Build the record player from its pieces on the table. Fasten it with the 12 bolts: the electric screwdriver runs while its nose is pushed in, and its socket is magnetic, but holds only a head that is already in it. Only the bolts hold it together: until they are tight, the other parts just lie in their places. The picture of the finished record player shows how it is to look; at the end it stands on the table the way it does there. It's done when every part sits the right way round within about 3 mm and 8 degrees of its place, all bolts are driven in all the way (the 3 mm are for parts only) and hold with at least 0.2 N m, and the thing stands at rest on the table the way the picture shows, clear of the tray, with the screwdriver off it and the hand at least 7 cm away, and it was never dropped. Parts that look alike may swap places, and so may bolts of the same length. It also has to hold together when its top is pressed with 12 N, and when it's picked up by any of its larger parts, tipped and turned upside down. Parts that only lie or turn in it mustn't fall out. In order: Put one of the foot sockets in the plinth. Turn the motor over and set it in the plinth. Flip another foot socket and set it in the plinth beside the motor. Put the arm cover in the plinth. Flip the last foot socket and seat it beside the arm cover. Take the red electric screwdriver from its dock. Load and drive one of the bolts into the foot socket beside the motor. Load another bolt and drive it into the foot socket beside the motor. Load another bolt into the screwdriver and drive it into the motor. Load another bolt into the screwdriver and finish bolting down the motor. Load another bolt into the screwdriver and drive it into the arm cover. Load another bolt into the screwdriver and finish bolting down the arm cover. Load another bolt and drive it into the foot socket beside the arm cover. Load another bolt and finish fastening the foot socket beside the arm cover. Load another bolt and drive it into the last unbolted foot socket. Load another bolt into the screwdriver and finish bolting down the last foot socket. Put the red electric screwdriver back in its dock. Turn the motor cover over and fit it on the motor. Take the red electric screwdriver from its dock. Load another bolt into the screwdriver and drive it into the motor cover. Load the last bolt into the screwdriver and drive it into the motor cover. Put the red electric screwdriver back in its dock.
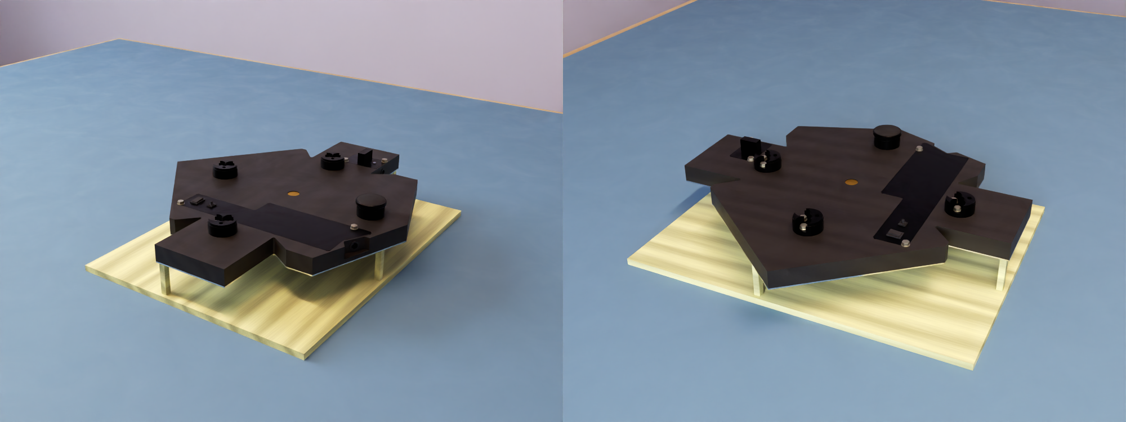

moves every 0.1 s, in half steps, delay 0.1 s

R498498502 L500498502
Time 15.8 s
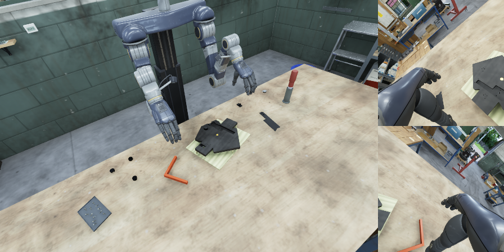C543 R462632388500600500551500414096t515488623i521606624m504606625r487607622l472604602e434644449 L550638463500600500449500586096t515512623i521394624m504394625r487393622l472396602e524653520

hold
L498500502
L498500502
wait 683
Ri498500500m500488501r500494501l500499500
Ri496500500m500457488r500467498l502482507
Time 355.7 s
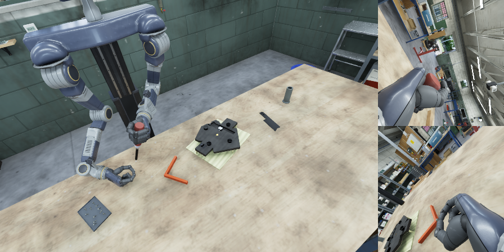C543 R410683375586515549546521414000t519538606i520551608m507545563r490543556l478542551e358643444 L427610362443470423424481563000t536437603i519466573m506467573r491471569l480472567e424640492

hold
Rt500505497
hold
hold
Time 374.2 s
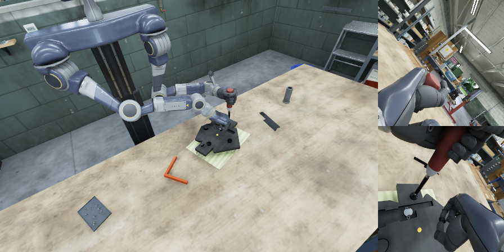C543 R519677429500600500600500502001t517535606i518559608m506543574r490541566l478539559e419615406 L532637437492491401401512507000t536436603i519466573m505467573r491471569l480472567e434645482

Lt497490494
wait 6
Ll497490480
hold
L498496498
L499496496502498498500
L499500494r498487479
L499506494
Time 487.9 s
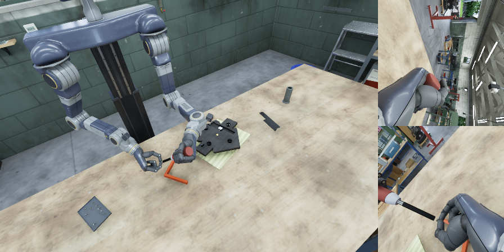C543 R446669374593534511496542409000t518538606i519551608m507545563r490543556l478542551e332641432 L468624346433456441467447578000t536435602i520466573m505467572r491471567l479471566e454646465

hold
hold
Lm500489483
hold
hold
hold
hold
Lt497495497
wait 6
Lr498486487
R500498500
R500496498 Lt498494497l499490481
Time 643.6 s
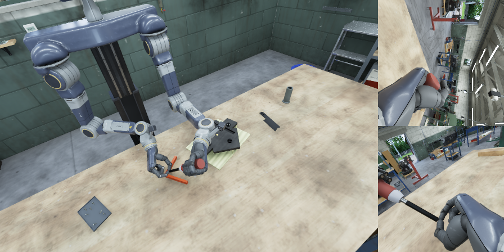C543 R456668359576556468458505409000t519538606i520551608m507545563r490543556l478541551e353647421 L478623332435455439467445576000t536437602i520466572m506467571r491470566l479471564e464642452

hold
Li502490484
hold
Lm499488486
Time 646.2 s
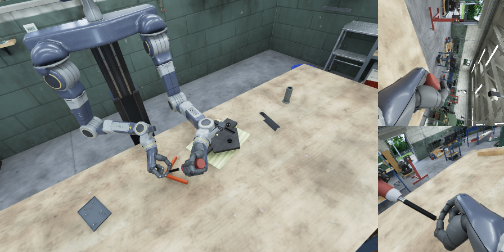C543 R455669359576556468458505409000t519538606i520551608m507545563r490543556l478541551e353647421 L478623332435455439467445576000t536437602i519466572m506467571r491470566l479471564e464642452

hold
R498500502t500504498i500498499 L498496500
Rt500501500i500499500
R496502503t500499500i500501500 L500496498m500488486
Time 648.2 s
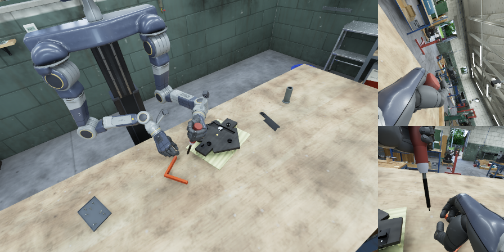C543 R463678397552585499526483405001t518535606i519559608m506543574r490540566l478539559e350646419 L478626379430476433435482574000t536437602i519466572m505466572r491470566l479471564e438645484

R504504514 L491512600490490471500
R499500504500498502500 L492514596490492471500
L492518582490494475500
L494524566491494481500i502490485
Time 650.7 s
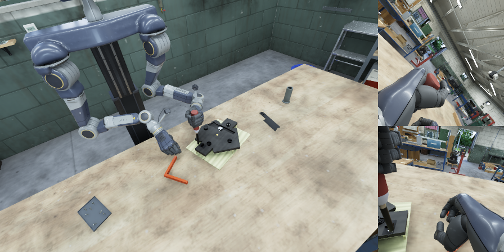C543 R463679399550587500530484406001t518535606i519559608m506543574r490540566l478539559e351646419 L476638406432487428427508568000t536437602i519466572m505467571r491470566l479471564e422639491

hold
hold
hold
Lm500487487
Lr498487488
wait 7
Lr499487488
Ll499491483
hold
hold
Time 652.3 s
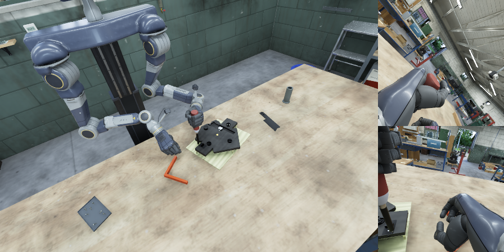C543 R463679399550587500530484406001t518535606i519559608m506543574r490540566l478539559e351646419 L476638406432487428427508568000t536437602i519466572m505467571r491470566l478471564e422639491

hold
L498500502
L500502502
Ll500490483
L500500500
hold
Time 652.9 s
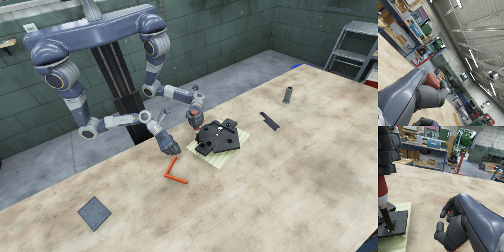C543 R463679399550587500530484406001t518535606i519559608m506543574r490540566l478539559e351646419 L476638406432487428427508568000t536437602i519466572m505467571r491470566l478471564e422640491

L498500500m500487488l500490483
hold
hold
L496498503
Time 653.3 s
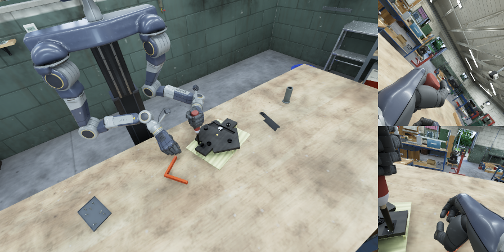C543 R463679399550587500530484406001t518535606i519559608m506543574r490540566l478539559e351646419 L476638406432487428427508568000t536437602i519466572m505466572r491470566l478471564e422640491

hold
Lm501488486
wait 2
Li503490485m500489485
Ll500490483
hold
L498500500
L498502500
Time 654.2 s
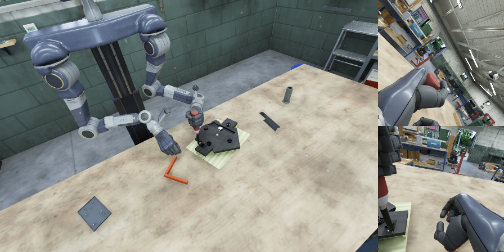C543 R463679399550587500530484406001t518535606i519559608m506543574r490540566l478539559e351646419 L476639406432487428427508568000t536437602i520466572m506467571r491470566l478471564e422640491

L498504502
L496504503i502490485
hold
hold
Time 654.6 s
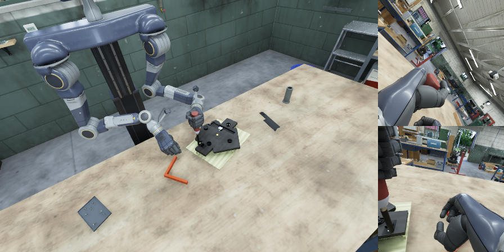C543 R463679399550587500530484406001t518535606i519559608m506543574r490540566l478539559e351646419 L476640406432487428427508568000t536437602i519466572m506467571r491470566l478471564e422640491

hold
hold
hold
hold
Li501490485
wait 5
L498500502
Lm499488487
hold
L498500500
L496502501
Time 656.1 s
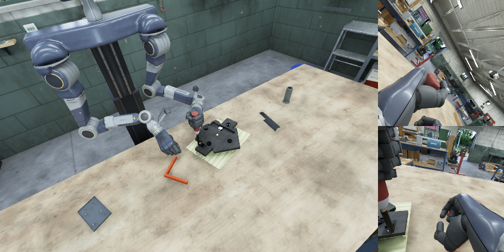C543 R463679399550587500530484406001t518535606i519559608m506543574r490540566l478539559e351646419 L476640406432487428427508568000t536437602i519466572m505467571r491470566l478471564e422640491

L496504501500500500500i502491485
L498502500
hold
L500502502
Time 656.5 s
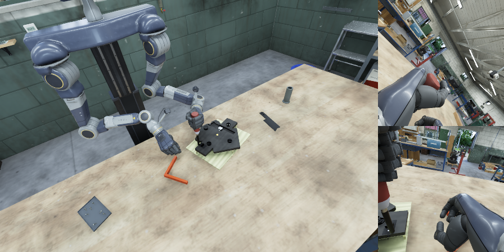C543 R463679399550587500530484406001t518535606i519559608m506543574r490540566l478539559e351646419 L476641406432487428427508568000t536437602i519466572m505467571r491470566l478471564e423640491

L501502504m500487487
L499500504
L497500505
hold
L498500500
L498500498
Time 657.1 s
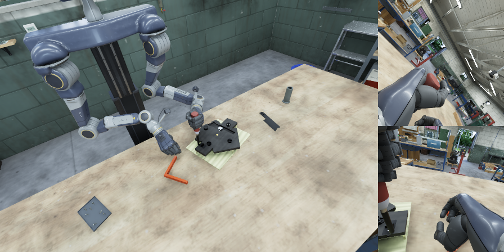C543 R463679399550587500530484406001t518535606i519559608m506543574r490540566l478539559e351646419 L476641406432487428427509568000t536437602i519466572m505467571r491470566l478470564e422640491

L500500498
L500500500
L500500502
hold
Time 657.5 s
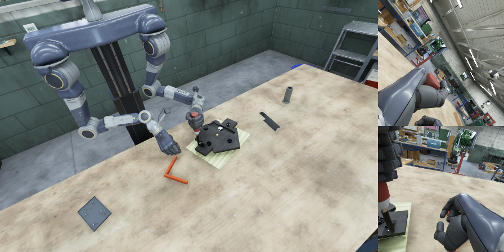C543 R463679399550587500530484406001t518535606i519559608m506543574r490540566l478539559e351646419 L476641406432487428427508568000t536437602i520466572m506467571r491470566l479470564e423640491

Lm501487487
hold
L498500502
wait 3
Lm500487487
hold
Lm499487487
hold
L500502502
L500506502498500500500
L498508502
L498506500498500502500
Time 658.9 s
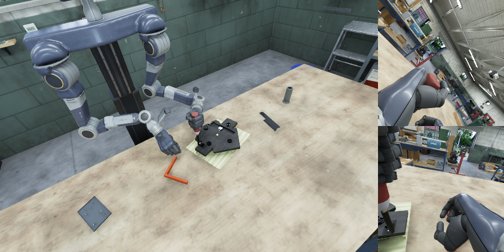C543 R463679399550587500530484406001t518535606i519559608m506543574r490540566l478539559e351646419 L476641406432487428427509568000t536437602i520465572m505467571r491470566l479470564e423640491

hold
L500506500i502491484
hold
L498506502
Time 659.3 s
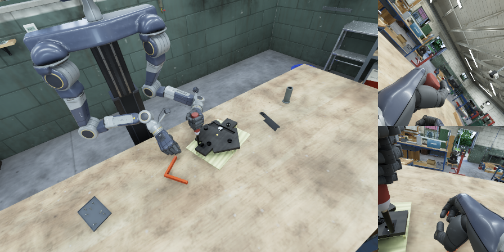C543 R463679399550587500530484406001t518535606i519559608m506543574r490540566l478539559e351646419 L476642406432487428427509568000t536437602i520466572m505467571r491470566l479471564e423640491

hold
L500506500
L500506500
hold
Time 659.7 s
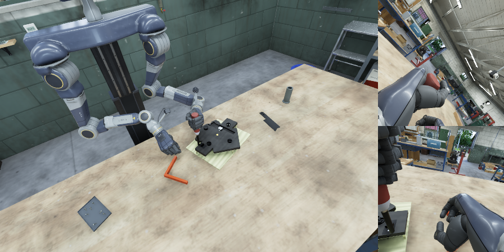C543 R463679399550587500530484406001t518535606i519559608m506543574r490540566l478539559e351646419 L476642406432487428427509568000t536437602i520466572m505467571r491470566l479470564e423640491

hold
hold
L500508502
hold
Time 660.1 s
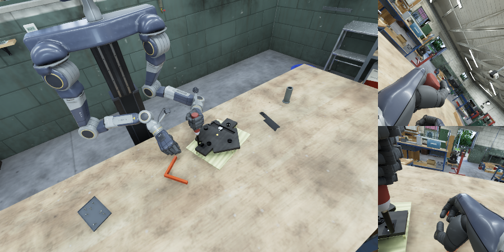C543 R463679399550587500530484406001t518535606i519559608m506543574r490540566l478539559e351646419 L476642406432487428427509568000t536437602i520466572m505467571r491470566l479470564e423640491

hold
hold
hold
hold
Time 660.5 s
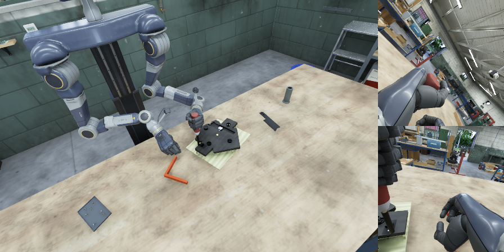C543 R463679399550587500530484406001t518535606i519559608m506543574r490540566l478539559e351646419 L476642406432487428427509568000t536437602i520466572m505467571r491470566l479470564e423640491

hold
Lm500487487
L500508500
hold
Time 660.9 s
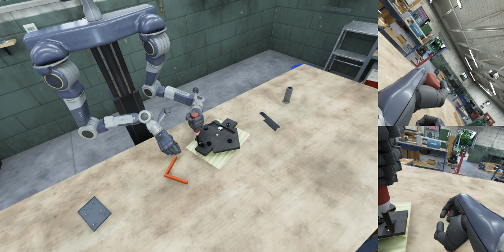C543 R463679399550587500530484406001t518535606i519559608m506543574r490540566l478539559e351646419 L476642406432487428427509568000t536437602i520465572m505467571r491470566l479471564e423640491

hold
hold
Lr498487488
hold
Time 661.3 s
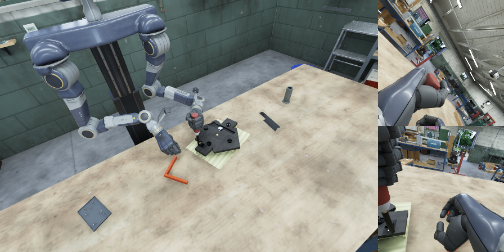C543 R463679399550587500530484406001t518535606i519559608m506543574r490540566l478539559e351646419 L476642406432487428427509568000t536437602i520466572m505467571r491470566l479470564e423640491

hold
L500508502
hold
hold
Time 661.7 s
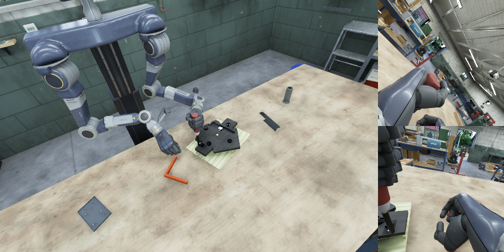C543 R463679399550587500530484406001t518535606i519559608m506543574r490540566l478539559e351646419 L476642406432487428427509568000t536437602i520466572m505467571r491470566l479471563e423640491

hold
hold
hold
hold
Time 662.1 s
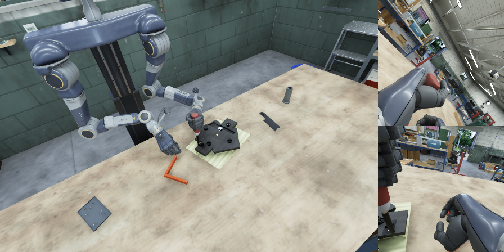C543 R463679399550587500530484406001t518535606i519559608m506543574r490540566l478539559e351646419 L476642406432487428427509568000t536437602i520466572m505467571r491470566l479471563e423640491

hold
hold
Lr499487487
L500508500
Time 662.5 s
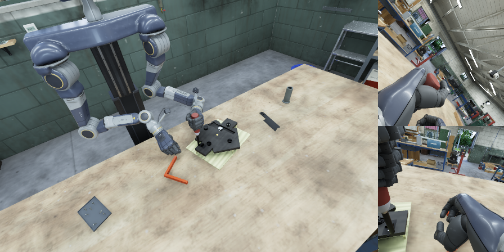C543 R463679399550587500530484406001t518535606i519559608m506543574r490540566l478539559e351646419 L476643406432487428427509568000t536437602i520466572m505467571r491470566l479471563e423640491

Rt500499500i500501500
R493500497t500498500i499502500 Ll500490484
R485502492
R467502483
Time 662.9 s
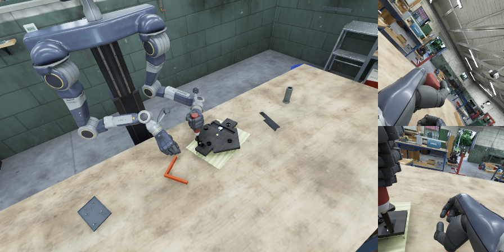C543 R461679398550587500530484406003t518534606i518560608m506543574r490540566l478539559e349646419 L476643406432487428427509568000t536437602i520465572m506467571r491470566l479471563e423640491

R449502471500500502500
R433502459e436486501 Lm500488487
R422500451501500504500
R415498444503498504500
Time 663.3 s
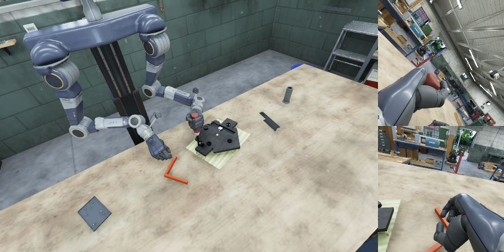C543 R447679390548588501530485406004t518533606i518561608m506543574r490540566l478539559e336643420 L476643406432487428427509568000t536437602i520465572m506466571r491470566l479470563e423640491

R414498440503500504500
R415498442501500504500e432468508
R417498447501500504500
R418500449501500504500
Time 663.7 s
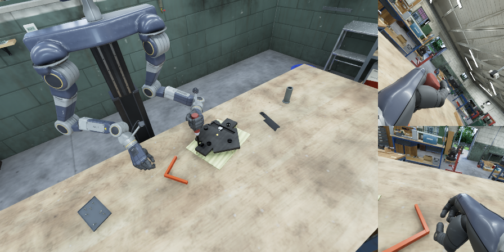C543 R428679377545589502531487406004t518533606i518561608m506543574r490540566l478539559e321636422 L476643406432487428427509568000t536437602i520465572m506466571r491470566l479470563e423640491

R413500448501500504500e439460495
R413502448501500504500 L500508502
R417502447501500504500
R417502447501500504500e442442466
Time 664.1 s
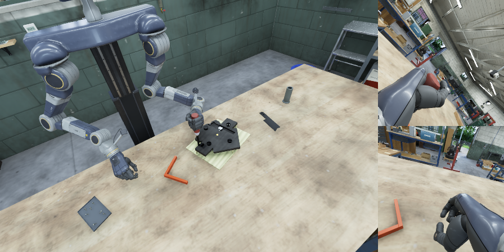C543 R409679365543590503532488406004t518533606i518561608m506543574r490540566l478539559e308627420 L476643406432487428427509568000t536437602i520465572m506466571r491470566l479470563e423640491

R417500446501500504500
R419506445503500504500 Lr498487488
R423514447503500506500
R428524448501500508500
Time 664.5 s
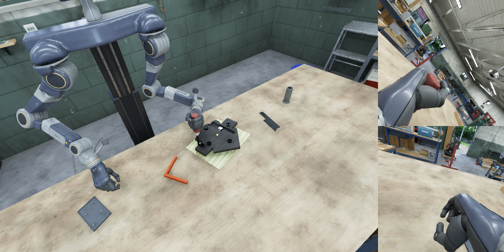C543 R391681353540592505532491406004t518533606i518561608m506543574r490540566l478539559e296612410 L476643406431487428427509568000t536437602i520465572m506466571r491470566l479470563e423640490

R432538451501498508500 Li501490485
R437554457501498508500
R440566462501500510500
R445566468503500510500
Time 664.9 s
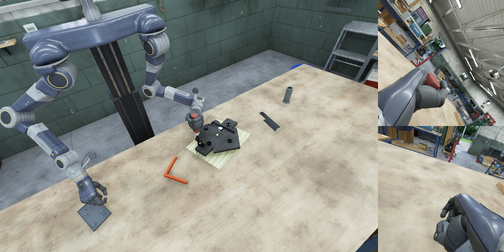C543 R376692343534594507534494406004t518533606i518561608m506543574r490540566l478539559e294606401 L476643406431487428427509568000t536437602i519465572m506466571r491470566l479470563e423640491

R455558472503500510500 L502508502l499491484
R466544477501500508500
R478530485501500506500
R489516492
